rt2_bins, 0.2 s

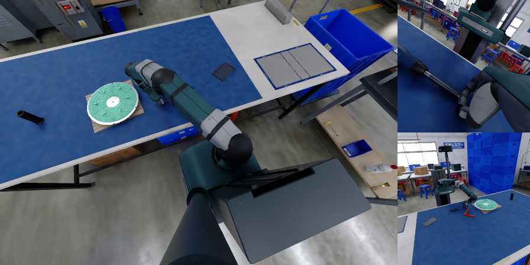R 523 211 2, -7 -30 -95, -98 -17 12, 0, tips 18 41 106, 19 53 107, 7 45 63. Base. Camera -7 155 721, 34 -12 -93, -33 -95 0

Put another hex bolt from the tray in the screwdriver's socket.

0 128 127 128 129 126 128 255 128 128 128 128 128 128 128 128 128 128 128 128
